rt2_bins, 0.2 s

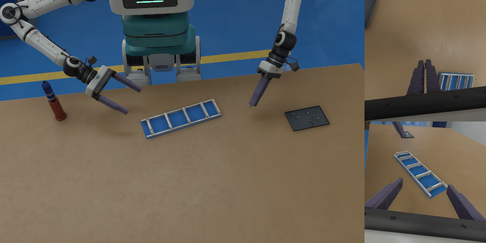R 391 -93 853, 33 84 -42, 93 -36 0, 109. L 399 384 819, 45 -43 -78, 54 -56 62, 6. Base. Camera 1350 150 1920, -62 -3 -78, 1 100 -5

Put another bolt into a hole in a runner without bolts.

0 128 128 128 128 128 128 37 118 104 130 109 165 162 255 128 128 128
